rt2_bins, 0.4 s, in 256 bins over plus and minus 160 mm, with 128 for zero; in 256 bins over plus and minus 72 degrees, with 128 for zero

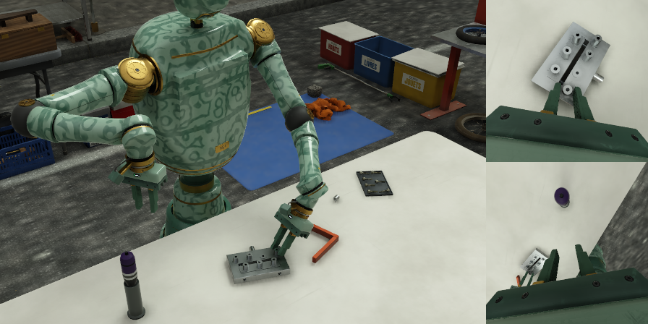R 329 -411 292, 0 0 -100, -90 -44 0, 32. L 480 -78 40, -10 -54 -83, -99 17 0, 24. Base. Camera 1321 -991 1132, -62 57 -54, 68 73 -1

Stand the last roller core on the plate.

0 128 128 128 128 128 128 181 128 128 137 128 128 128 199 128 128 128
